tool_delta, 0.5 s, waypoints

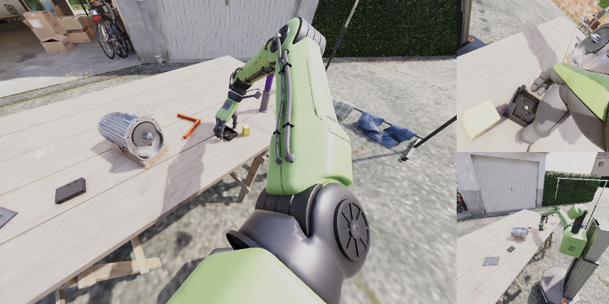R -5 464 514, -1 100 -2, -69 -2 -73, 79, tips 15 0 124, 23 94 125, 6 94 125, -10 40 66. Base. Head -48 50. Camera 486, 0 77 64, 100 0 0

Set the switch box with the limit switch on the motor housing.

R499500507502500500501t500500500i500500500m500500500r500500500 B500500500 E500500
